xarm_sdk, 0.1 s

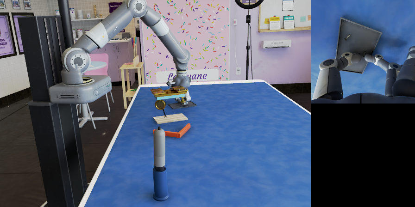R 473 420 9, -7 6 -100, -71 70 9, 8, tips 0 -17 158, 30 124 157, 0 14 160, -30 123 158. Base. Camera 780 -1210 504, -26 92 -28, 96 26 -6
arm.set_servo_cartesian([473.3, 419.9, 8.6, 174.9, -0.2, -134.9])
arm.set_gripper_position(42)
arm.move_thumb(0.0, -16.5, 157.6)
arm.move_index(30.3, 124.4, 157.2)
arm.move_middle(0.0, 14.3, 160.1)
arm.move_ring(-30.3, 123.4, 158.2)
base.move(0.0, 0.0, 0.0)

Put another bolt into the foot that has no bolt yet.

arm.set_servo_cartesian([472.8, 419.5, 9.4, 175.5, 0.2, -139.9])
arm.set_gripper_position(44)
arm.move_thumb(0.0, -16.7, 157.7)
arm.move_middle(0.0, 13.8, 160.2)
arm.move_ring(-30.3, 125.4, 156.0)
base.move(0.0, 0.1, 0.0)
